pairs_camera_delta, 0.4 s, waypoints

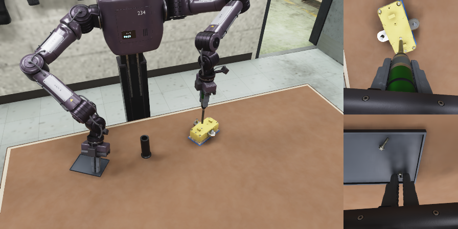R -327 236 1199, -6 96 28, 99 10 -13, 7. L 142 -56 1231, -2 76 65, 31 62 -72, 29. Base. Camera 1736, -1 -76 -65

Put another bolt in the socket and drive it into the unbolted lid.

R: position x=+0 y=-7 z=-8 rotation rx=+9.1 ry=+0.7 rz=-1.1 grip=-3 | L: position x=+0 y=+0 z=+0 grip=-29 | base forward=+0 left=+0 turn_left=+0.0
